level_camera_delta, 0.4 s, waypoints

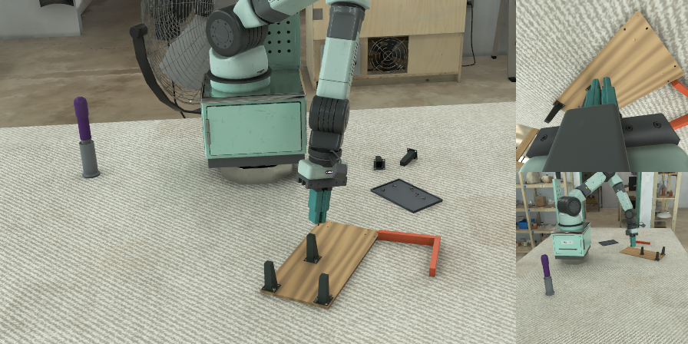R 92 768 1411, -13 99 -11, 89 16 43, 6. Camera 840, -2 42 91, 100 4 0

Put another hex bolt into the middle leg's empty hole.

R472506477491513478499
